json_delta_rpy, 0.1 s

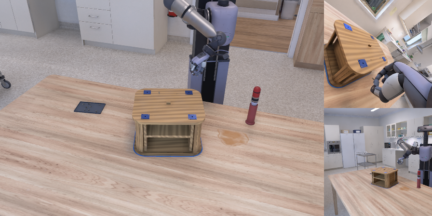R 464 -228 241, 3 -10 -99, 29 -95 11, 0, tips 15 34 90, 16 45 91, 5 36 59, -8 34 52. Base. Camera 1715 -548 912, -82 10 -56, 12 99 1

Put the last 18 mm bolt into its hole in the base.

{"arm": {"position": {"x": 3.8, "y": -5.5, "z": -2.1}, "rotation": {"roll": -0.2, "pitch": 1.1, "yaw": 2.6}}}
